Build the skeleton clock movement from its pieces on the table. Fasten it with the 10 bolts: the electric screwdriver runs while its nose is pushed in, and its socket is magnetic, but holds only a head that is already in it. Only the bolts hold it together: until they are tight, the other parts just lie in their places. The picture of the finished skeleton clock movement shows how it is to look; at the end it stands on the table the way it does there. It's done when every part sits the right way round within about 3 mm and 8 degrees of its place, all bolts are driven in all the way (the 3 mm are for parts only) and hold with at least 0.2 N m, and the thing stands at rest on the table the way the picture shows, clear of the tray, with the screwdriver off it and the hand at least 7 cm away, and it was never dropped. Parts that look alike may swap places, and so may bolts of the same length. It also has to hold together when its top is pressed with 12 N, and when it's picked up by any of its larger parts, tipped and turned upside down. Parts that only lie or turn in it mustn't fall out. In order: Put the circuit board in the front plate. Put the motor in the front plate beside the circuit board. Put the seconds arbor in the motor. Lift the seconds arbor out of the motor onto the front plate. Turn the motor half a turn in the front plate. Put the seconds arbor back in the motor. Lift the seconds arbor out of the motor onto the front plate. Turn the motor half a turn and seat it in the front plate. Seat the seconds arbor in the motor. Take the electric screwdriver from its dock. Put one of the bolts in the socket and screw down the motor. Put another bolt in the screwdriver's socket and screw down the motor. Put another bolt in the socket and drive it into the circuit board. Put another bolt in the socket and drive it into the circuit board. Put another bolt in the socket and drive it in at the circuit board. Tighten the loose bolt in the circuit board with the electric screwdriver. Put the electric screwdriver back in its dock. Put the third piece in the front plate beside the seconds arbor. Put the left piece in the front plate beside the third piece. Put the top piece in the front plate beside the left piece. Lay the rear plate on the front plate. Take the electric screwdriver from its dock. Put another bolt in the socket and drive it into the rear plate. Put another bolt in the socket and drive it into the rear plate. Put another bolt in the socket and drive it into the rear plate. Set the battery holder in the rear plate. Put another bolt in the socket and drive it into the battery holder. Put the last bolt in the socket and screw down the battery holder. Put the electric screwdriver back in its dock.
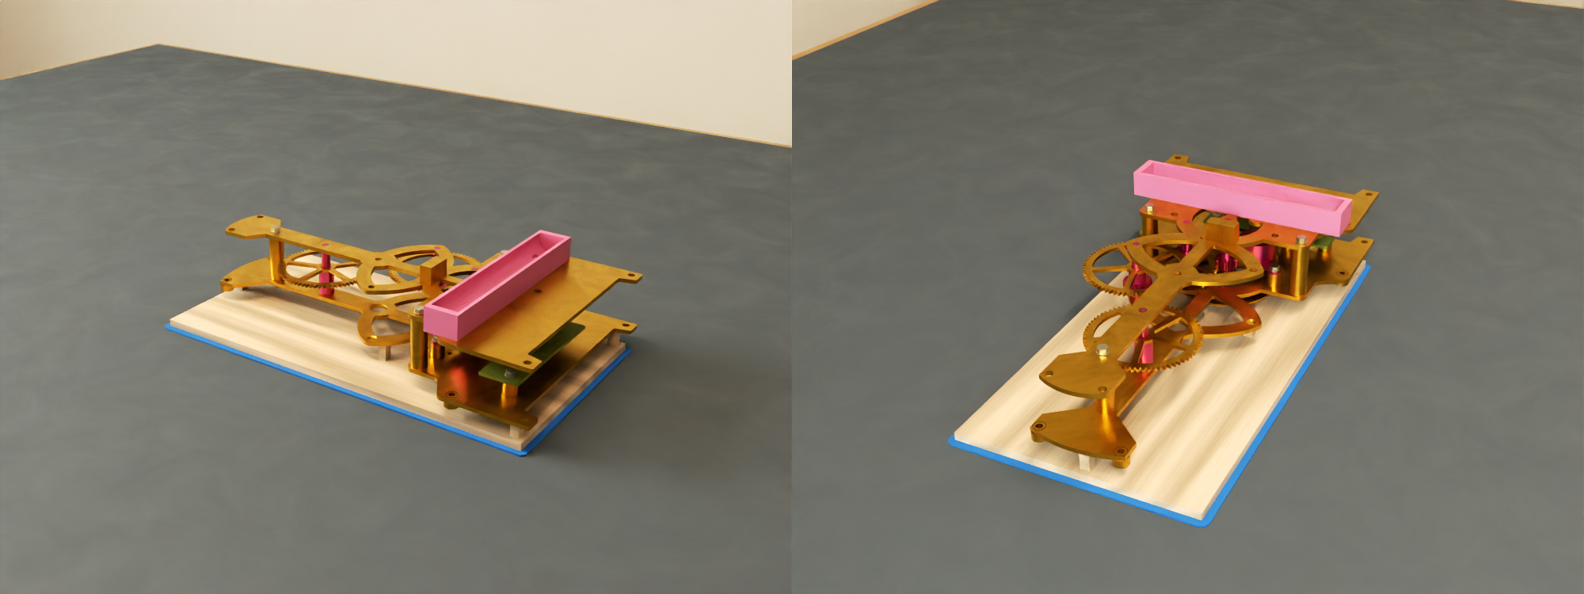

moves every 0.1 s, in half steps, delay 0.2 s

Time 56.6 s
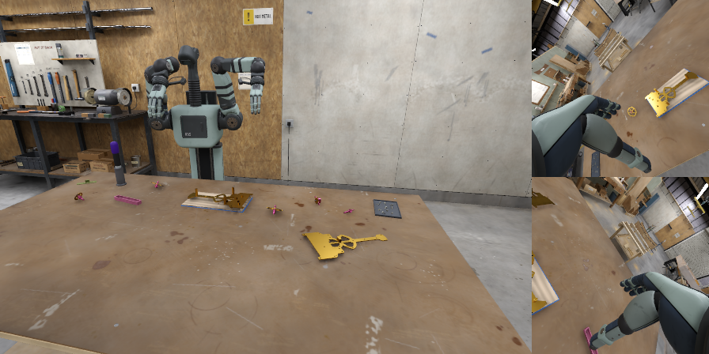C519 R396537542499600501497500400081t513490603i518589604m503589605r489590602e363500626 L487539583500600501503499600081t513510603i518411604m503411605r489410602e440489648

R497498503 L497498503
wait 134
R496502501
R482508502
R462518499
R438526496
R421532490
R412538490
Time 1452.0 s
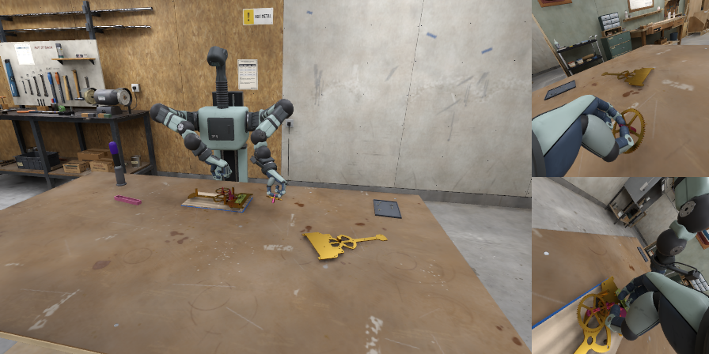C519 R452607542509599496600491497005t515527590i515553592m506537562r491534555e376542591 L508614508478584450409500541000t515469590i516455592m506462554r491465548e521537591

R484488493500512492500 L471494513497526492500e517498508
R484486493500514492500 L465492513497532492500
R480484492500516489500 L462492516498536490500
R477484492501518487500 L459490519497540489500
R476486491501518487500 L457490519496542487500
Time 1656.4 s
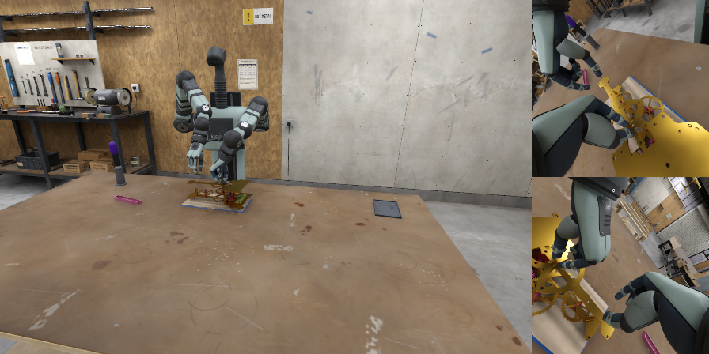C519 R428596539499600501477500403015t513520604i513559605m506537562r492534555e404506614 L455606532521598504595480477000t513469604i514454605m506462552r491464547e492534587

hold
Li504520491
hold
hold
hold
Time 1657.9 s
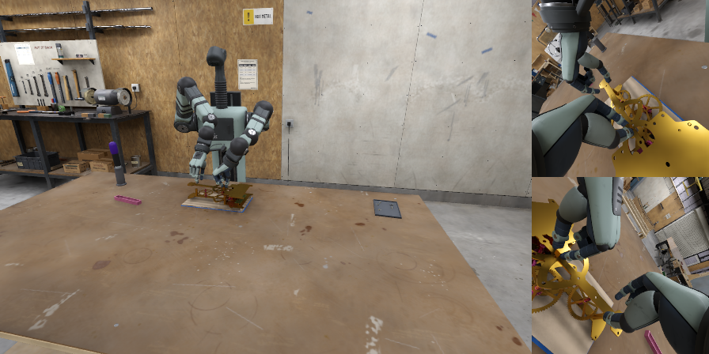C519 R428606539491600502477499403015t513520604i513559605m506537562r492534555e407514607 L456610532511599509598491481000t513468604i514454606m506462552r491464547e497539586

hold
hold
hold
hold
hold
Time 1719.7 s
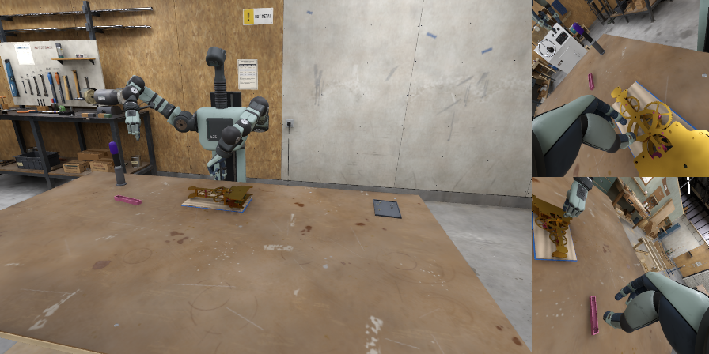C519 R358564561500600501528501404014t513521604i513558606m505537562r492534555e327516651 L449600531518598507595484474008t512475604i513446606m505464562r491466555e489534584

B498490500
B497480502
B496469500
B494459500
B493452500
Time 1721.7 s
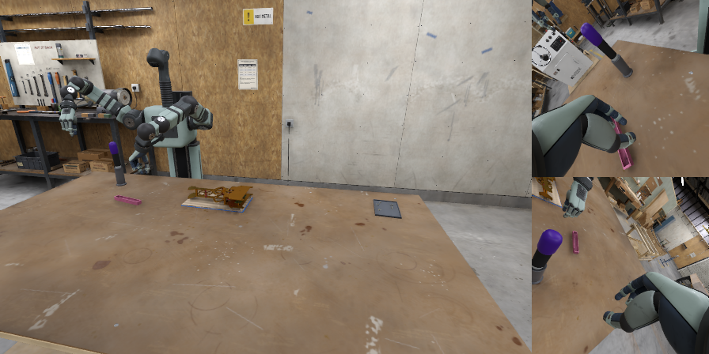C519 R275564583500600500525500403014t513521604i513558606m505537562r492534555e247516672 L365600550519598506595484472008t512475604i513446606m505464562r491466555e408534603

hold
hold
hold
hold
hold
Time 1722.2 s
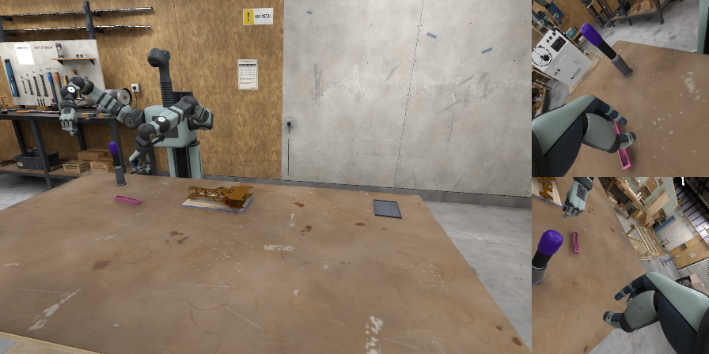C519 R275564583500600500525500403014t513521604i513558606m505537562r492534555e247516672 L365600550519598506595484472008t512475604i513446606m505464562r491466555e408534603

hold
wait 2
Rt500499500i500502500m500500501
Rt500492501i500510501m499501511r500499505
Rt500481502i500520501m499509529r499502524
Rt500473499i503525499m498535539r498526543
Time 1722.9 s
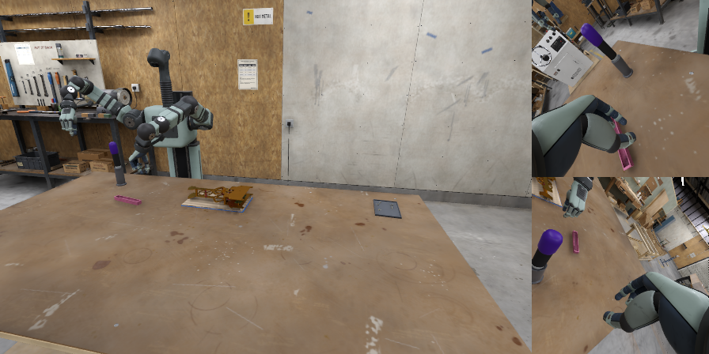C519 R275564583500600500525501403015t513520604i513559606m505537563r492534555e247516672 L365600550518598506595484472008t512475604i513446606m505464562r491466555e408534603

Rt500477497i502518498m499546529r498548540
Ri502511497m499538513r499547522
Ri503505499m500523502r499533503
Rm500511500r500516498
hold
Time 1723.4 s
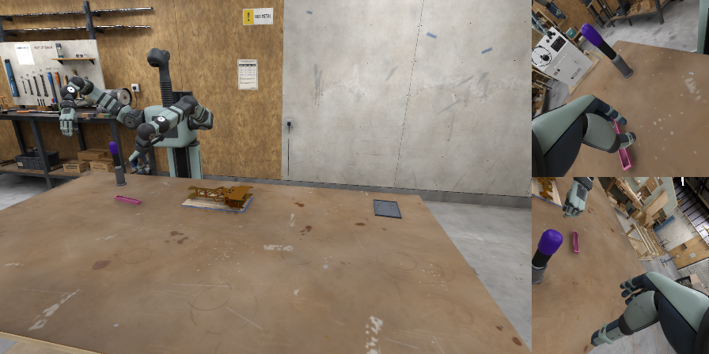C519 R275564583500600500525501403081t512491604i515587605m503582606r490579604e247516672 L365600550518598506595484472008t512475604i513446606m505464562r491466555e408534603

hold
hold
R503500503497496500500t500504501i500496501m500497500r500497500
R506504508487488502500m500496500e476530505
R510510513479478502500r500497500e455558512
R512516517469466503500e444588518
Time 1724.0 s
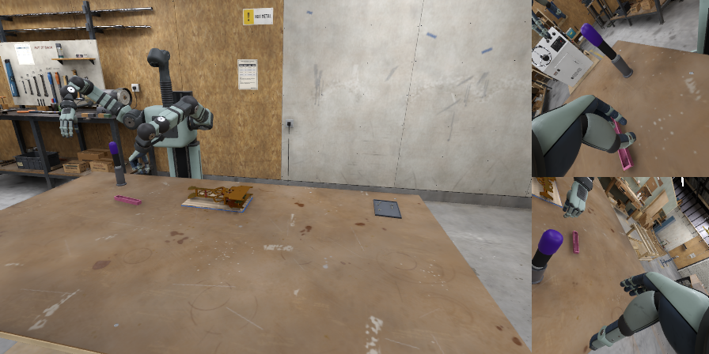C519 R275564583500600499527499404081t512491604i517587605m503588605r490588602e245519673 L366600550518598506595484472008t512475604i513446606m505464562r491466555e408534603

R513520518460456504500e441616521
R516522518456452505500e447634521
R516524518455450504500
R513526518455450504500
R515524520453450505500
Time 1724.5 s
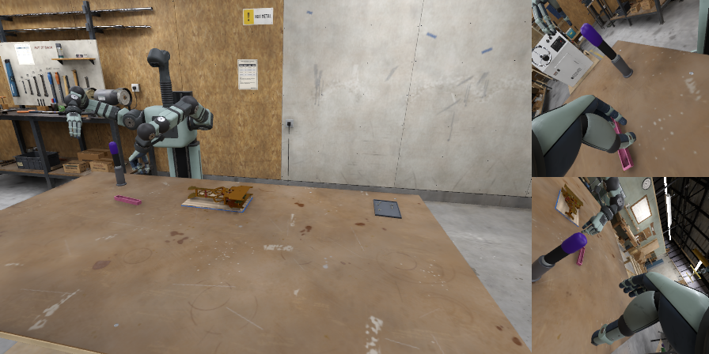C519 R279570586504592462563468430080t512494604i517585605m503586605r490586602e231550680 L365600550518598506595484472008t512475604i513446606m505464562r491466555e408535603

R516526518453450505500
R514528517453450505500e505572524
R512528517455450504500
R512526517455450504500
R512528517453450505500
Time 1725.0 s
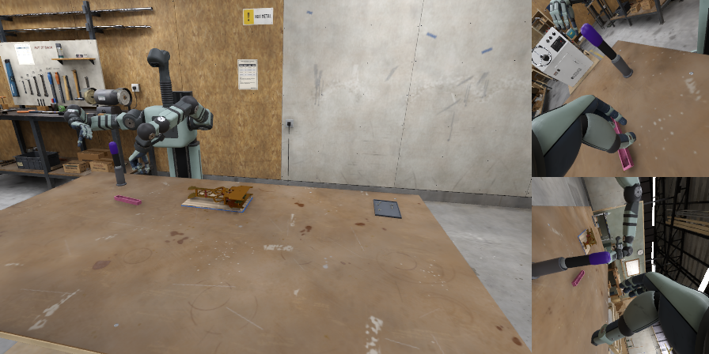C519 R283576589523572435585452478080t512494604i517585605m503586605r490586602e231574687 L365600550518598506595484472008t512475604i513446606m505464562r491466555e408534603

R513530515453450505500
R513530512453450505500
R513526510456452505500
R510524510459456505500
R509522511462458505500
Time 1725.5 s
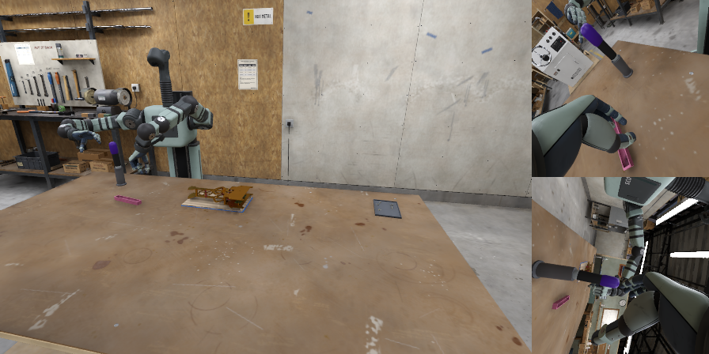C519 R287583593554543428583460538080t512494604i517585605m503586605r490586602e230569684 L365600550518598506595484472008t512475604i513446606m505464562r491466555e408534603

R509522511459456505500
R513524512456452505500
R516526512453450502500e521486406
R517524511453450502500
R523522505462460502500e525510422
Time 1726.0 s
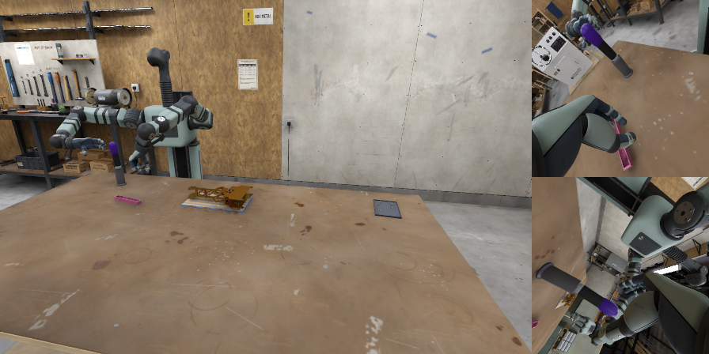C519 R290590596583519448554491583080t512494604i517585605m503586605r490586602e233553664 L365600550518598506595484472008t512475604i513446606m505464562r491466555e408534603

R528514499473472502500
R532508498484484502500
R532502495e518500464
R523500497
hold
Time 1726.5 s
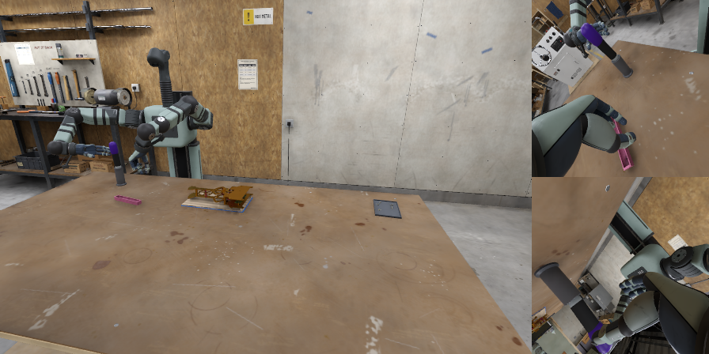C519 R296594596593511466533511594080t512494604i517585605m503586605r490586602e238553649 L365600550518598506595484472008t512475604i513446606m505464562r491466555e408534603

hold
hold
hold
hold
hold
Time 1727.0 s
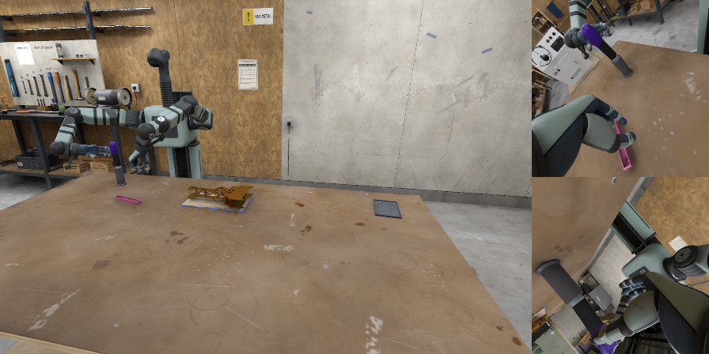C519 R298594595593511465534511594080t512494604i517585605m503586605r490586602e239553648 L365600550518598506595484472008t512475604i513446606m505464562r491466555e408534603

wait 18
R506498503
R517498497
R532500489e519498468
R549502481
R562504476e539492445
R560502478
R549500481
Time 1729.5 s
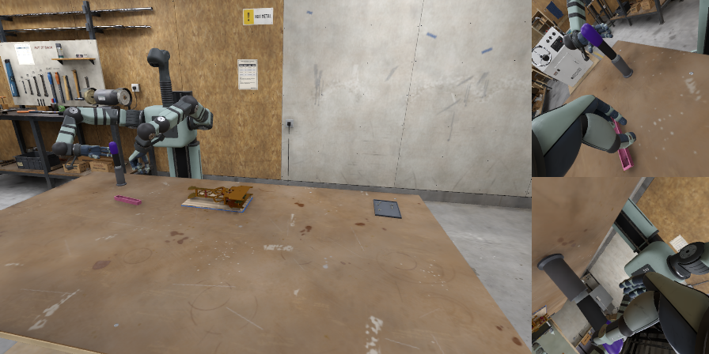C519 R306595591593511465534511594080t512494604i517585605m503586605r490586602e244550640 L365600550518598506595484472008t512475604i513446606m505464562r491466555e408534603

R537500488
R530500492
R518500495
hold
hold
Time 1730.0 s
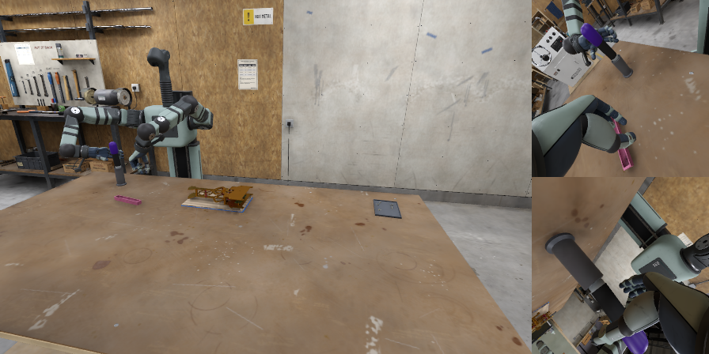C519 R316595586593511465534511594080t512494604i517585605m503586605r490586602e249550633 L365600550518598506595484472008t512475604i513446606m505464562r491466555e408534603

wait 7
R506500503
R513500501
R523502497
R530502492
R535502489501502501500
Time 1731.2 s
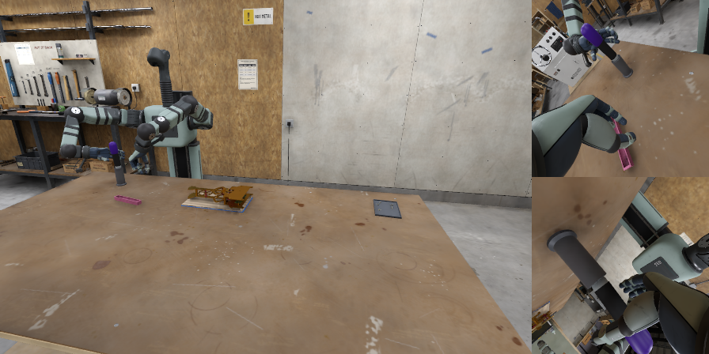C519 R318596586593511465534511594080t512494604i517585605m503586605r490586602e250549632 L365600550518598506595484472008t512475604i513446606m505464562r491466555e408534603

R539502488
R539502491
R532502492499500501500
R525500494
R514500500
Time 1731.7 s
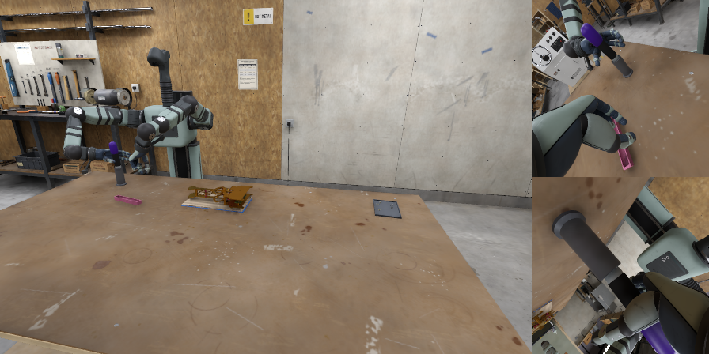C519 R327597582593512465534510593080t512494604i517585605m503586605r490586602e256549627 L365600550518598506595484472008t512475604i513446606m505464562r491466555e408534603

hold
hold
hold
hold
Rt502506502i500487502m500495500r500499500
Rt508522502i500461493m501473495r500485500
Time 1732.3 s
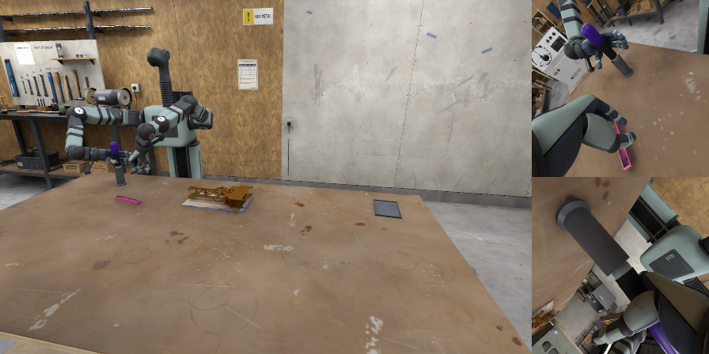C519 R329597582593512465534511593080t512494604i517585605m503586605r490586602e257549626 L365600550518598506595484472008t512475604i513446606m505464562r491466555e408534603

Rt512545494i500449468m501452472r501454485
Rt513550484i500467451m501457455r502448460
Rt509535483i500490458m500479457r502466450
Rt503517488m500495479r501490467
R501498501t501507494i500503491m500500492
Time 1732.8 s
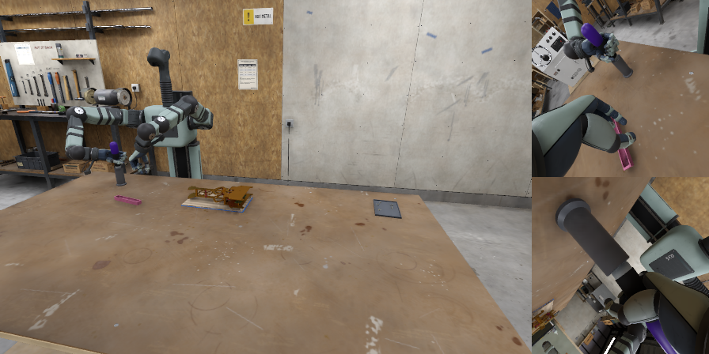C519 R329597582593512464534511593000t527545594i517532564m504534565r491531565e257549626 L365600550518598506595484472008t512475604i513446606m505464562r491466555e408534603

R501498501t500507494i500504491m500500493r500501491
Rt501503496i500504490m501501491r500502490
R501490501t501506495i500505489r500502489
R501478501t500504497m500501490r500503488
R504460501t500505497i500507489m500502489r500504487
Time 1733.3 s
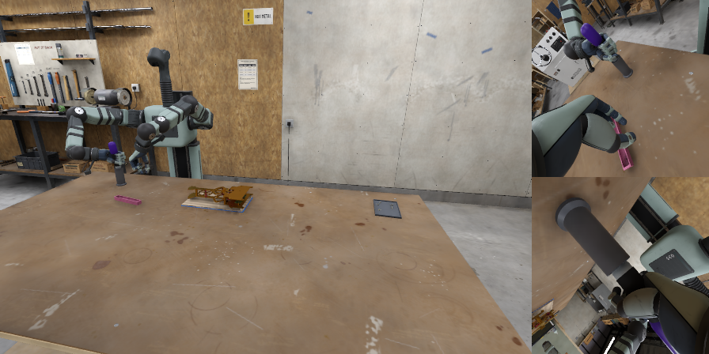C519 R329597582593512464535511593000t529551587i517531561m505532562r492529559e257549626 L366600550518598506595484472008t512475604i513446606m505464562r491466555e408534603

R506442503t499505497i500507488m500503488
R504432504i501508488r500505487
R501428504t499506496i501508488m500504487r500506486
R500432503i501508487m500505487r500507485
R503440503
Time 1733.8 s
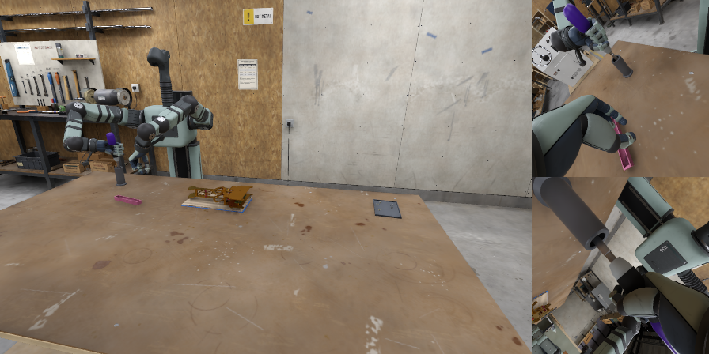C519 R330580582593512464534511593000t529554586i517531560m504531561r492528558e255541630 L365600550518598506595484472008t512475604i513446606m505464562r491466555e408534603

R504452504m500506486r500507485
R503466503
R501478501t499506497i500508487r500507484
R500490503m501506486
R501496504
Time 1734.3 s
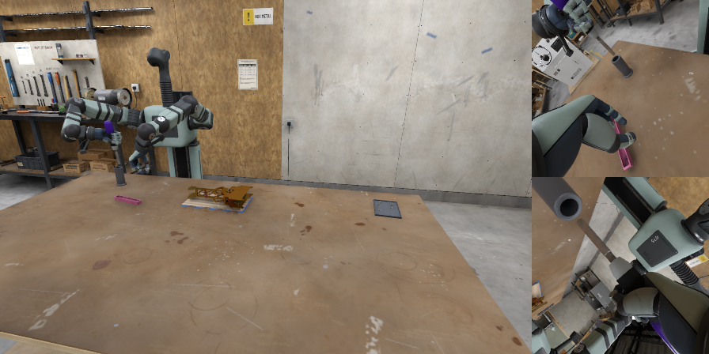C519 R330571581593512464534511593000t529554586i516530560m504531560r492528557e254538633 L365600550518598506595484472008t512475604i513446606m505464562r491466555e408534603

Rr500507484
R503498503t499506496m500506485
hold
Rr500507483
Rt498506495i501507486m501505485
hold
Rm500506484r500507483
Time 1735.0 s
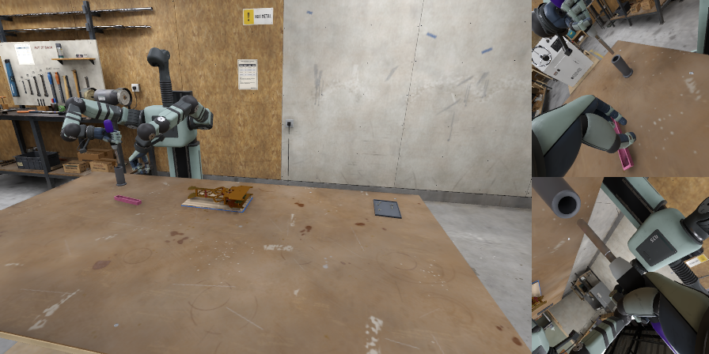C519 R330571581593512464534511593000t529555585i516530560m505530560r492528557e254538633 L365600550518598506595484472008t512475604i513446606m505464562r491466555e408534603

Rt499506496r500507482
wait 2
Rm501506484
Rr500507482
Rt498507496
hold
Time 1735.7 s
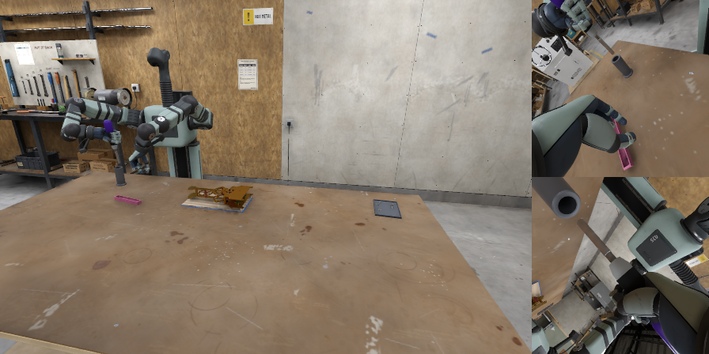C519 R330571581593512464534511593000t529555585i517530560m505530559r492527556e254538633 L365600550518598506595484472008t512475604i513446606m505464562r491466555e408534603

hold
Rt498507496
Rm500506484
Rr500507481
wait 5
Rt498508495
hold
Rt498508494
Rr499508482
hold
hold
hold
Rr500508482
R501494504
R501482504
R500468503
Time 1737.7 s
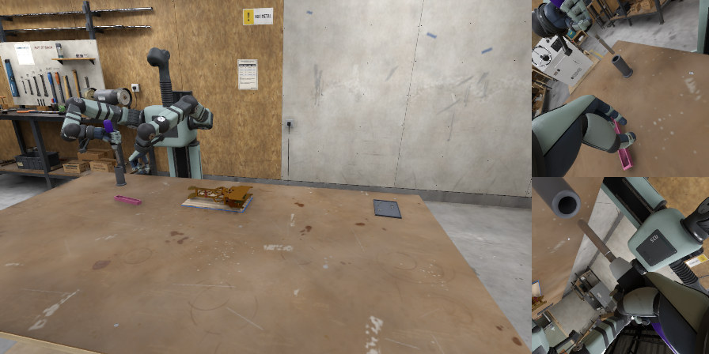C519 R330571582593512464534511593000t529555585i517530560m505530559r492526556e254538633 L365600550518598506595484472008t512475604i513446606m505464562r491466555e408534603

R501460501
R503460503
R501468504
R500476506
hold
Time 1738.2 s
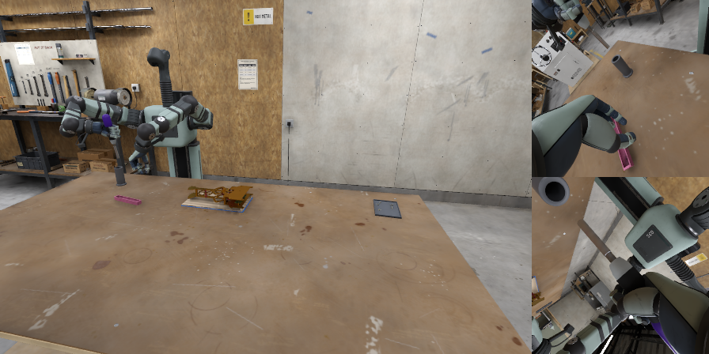C519 R330563581593512464534511593000t529555585i517530560m505530559r492526556e253536635 L365600550518598506595484472008t512475604i513446606m505464562r491466555e408534603

R501494504
hold
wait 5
B500501500
Rr501508482 B500504500
B501508500
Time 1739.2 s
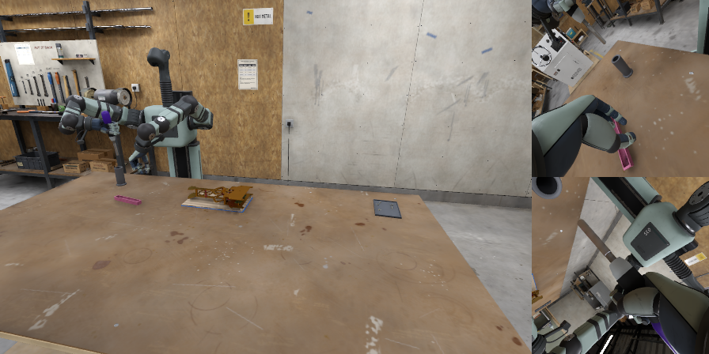C519 R329561582593512464534511593000t529555585i517530560m505530559r492526556e253535635 L365600550518598506595484472008t512475604i513446606m505464562r491466555e408534603

B502513499
Rr500508482 B502519499
B503524499
B504529499
B504533499
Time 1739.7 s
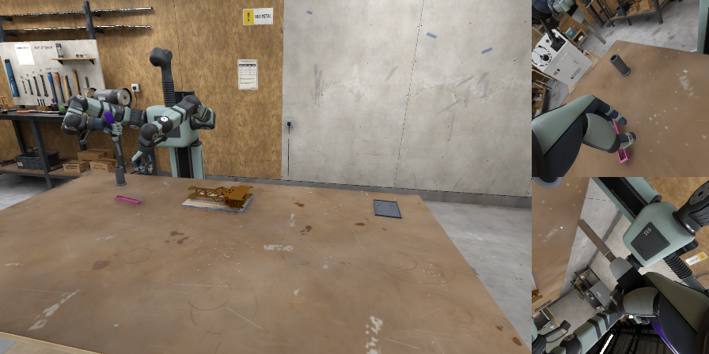C519 R335561580593512464535511593000t529555585i517530560m505530559r493526556e261535633 L372600549519598506595484472008t512475604i513446606m505464562r491466555e416534601

B504538499
B505542499
B505546499
B506550499
Ri500508486 B506554498
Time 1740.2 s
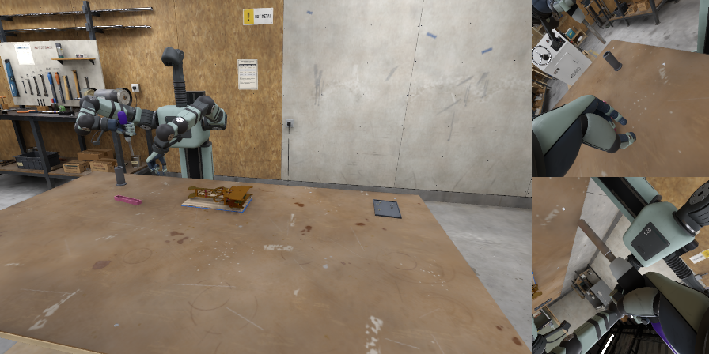C519 R357561576592512464535511593000t529555585i517530560m505530559r493526556e282535629 L393600544519598506594484471008t512475604i513446606m505464562r491466555e436534597

Rt497507495r499508482 B507558498
B507560498
B508563498
Rt498507496 B508566498
B508568498
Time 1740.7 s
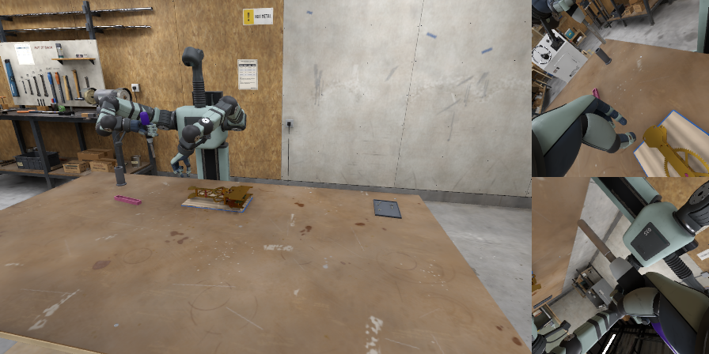C519 R387561569592512463536511593000t528555585i516530559m504530559r492526556e312535623 L423600537519598506594484471008t512475604i513446606m505464562r491466555e467534589

Rm501506485r500508482 B508570498
Rt499507495 B508571498
Ri501507486 B508573498
B509574497
B509575497
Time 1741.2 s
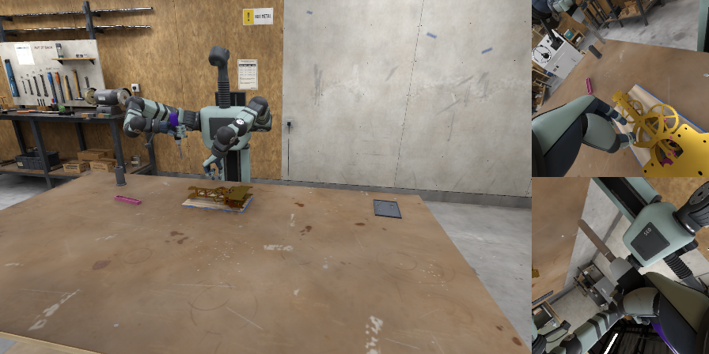C519 R424561561592512462536511592000t529555586i516530559m505530559r492526556e349535616 L459600528519598506594484470008t512475604i513446606m505464562r491466555e503534581

B509574498
B509575498
B509574498
B509574497
Rt499507495 B508572498
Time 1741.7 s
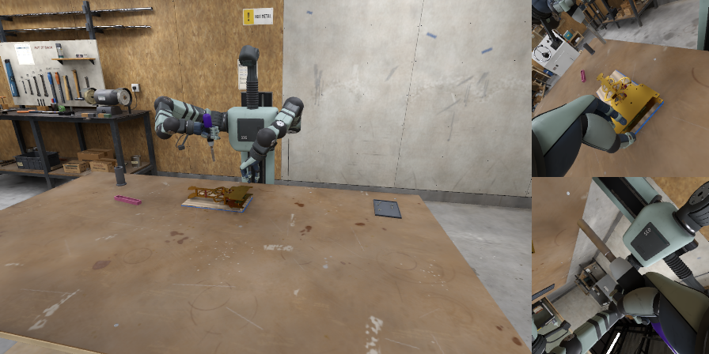C519 R459561552592512462537511592000t529555586i516530559m505530559r492526556e388535607 L494600520519598506594484469008t512475604i513446606m505464562r491466555e542534571

B508570498
B508569498
B508566498
Ri501508486m500506485 B508565498
B507561498
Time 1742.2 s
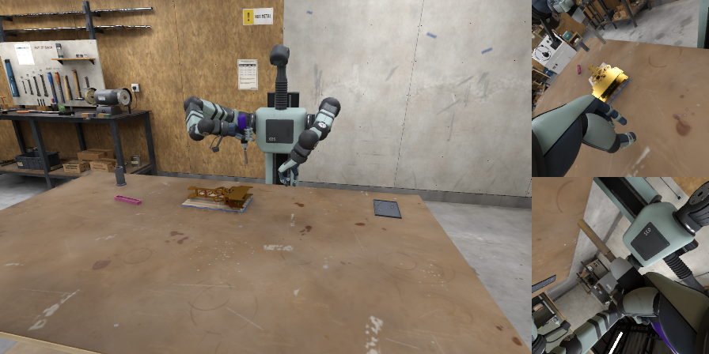C519 R499561543591512461538511592000t530555585i516530559m505530559r492526556e425535599 L534600510519598506594484468008t512475604i513446606m505464562r491466555e578534561

B507558498
B506555498
B506552498
B506548498
B505544499
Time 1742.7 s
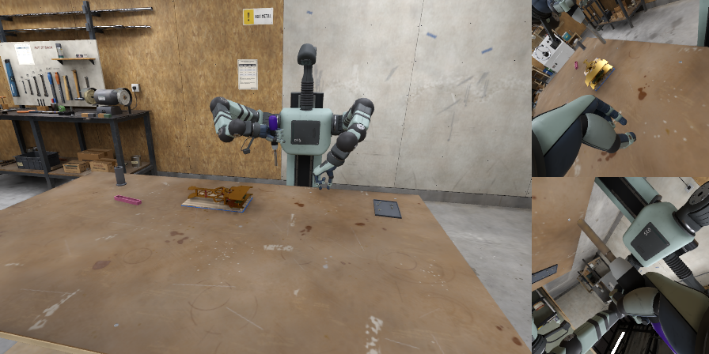C519 R526561536591512460539511592000t530555585i517530559m505530559r492526556e455535592 L560600502519598506593484468008t512475604i513446606m505464562r491466555e608534553

R499498501501500501500 B505540499
B504535499
B503530499
B503525499
Rr501508482 B503521499
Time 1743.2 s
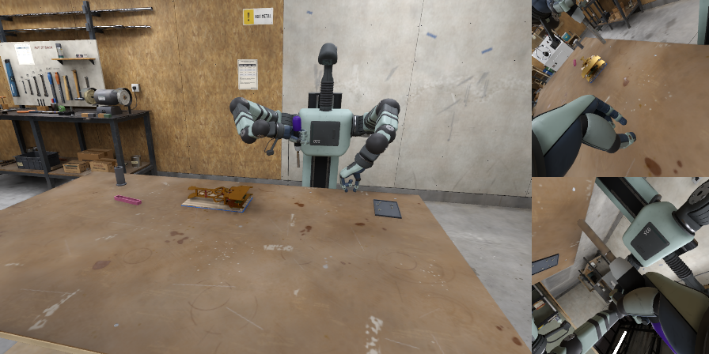C519 R547561530591513460539511591000t530555585i517530559m505530559r492526556e475535587 L581601497519598506593484467008t512475604i513446606m505464562r491466555e628534547

Rt499507496 B502516499
B501510500
Rr500508482 B501505500
hold
Ri501508487
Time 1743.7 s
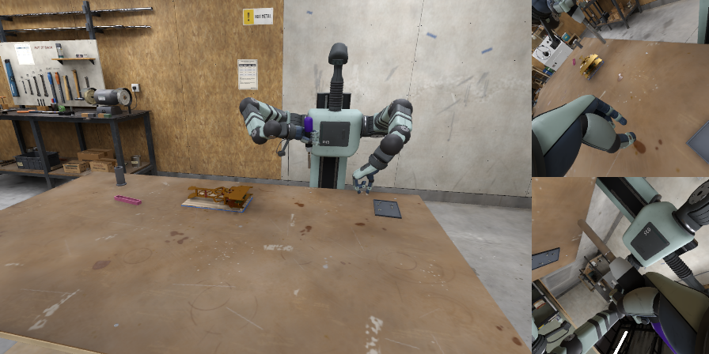C519 R556561528591513460539511591000t530555586i517530559m505530559r493526556e482535585 L590600494519598505593484467008t512475604i513446606m505464562r491466555e635534545

hold
hold
hold
hold
Rr499508482
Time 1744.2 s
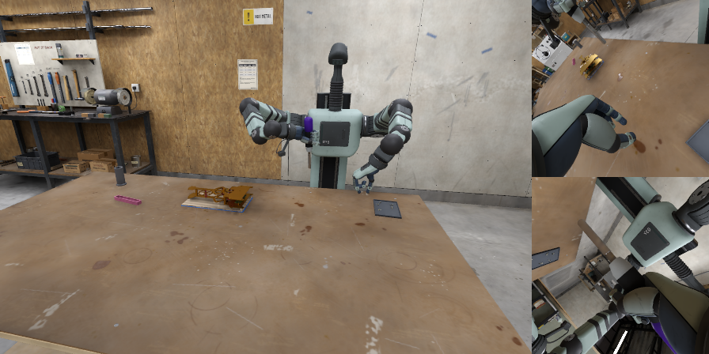C519 R555561528591512460539511591000t530555586i517530559m505530559r493526556e482535585 L590600494519598505593484467008t512475604i513446606m505464562r491466555e635534545

hold
hold
hold
hold
Ri500508487
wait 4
Lt500502501i500497501
Ri501508487 Lt500511502i499487502
Lt500524501i500475500
Rt498506496r500508482 Lt500530498i500471497
Lt501524497i501479496
hold
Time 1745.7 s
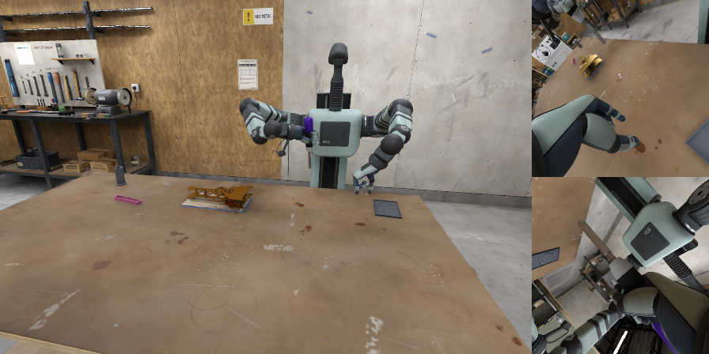C519 R555561528591512460539511591000t530555586i516530559m505530559r492526556e482535585 L589600494519598505593484467034t512492606i512427607m505463562r491466555e635534545

hold
hold
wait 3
Li500503501
R500502497504504499500 L509498505499492501500t500497501i500510498
R497506489513512496500 L519500507497478500500t500493501i500513494
